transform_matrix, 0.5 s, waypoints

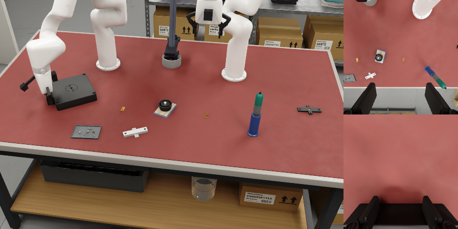R 402 -516 786, 0 0 -100, -83 -56 0, 80. L 340 194 1133, 0 0 -100, 0 100 0, 89. Camera 1718 254 1869, -76 -11 -64, -15 99 0
right matrix: 0.556 -0.831 0.000 0.402 -0.831 -0.556 0.003 -0.516 -0.003 -0.001 -1.000 0.786; gripper: 0.080
left matrix: -1.000 -0.001 0.000 0.340 -0.001 1.000 -0.001 0.194 0.000 -0.001 -1.000 1.133; gripper: 0.089

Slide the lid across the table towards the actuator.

right matrix: 0.502 -0.865 -0.002 0.380 -0.865 -0.502 0.003 -0.494 -0.003 0.001 -1.000 0.789; gripper: 0.089
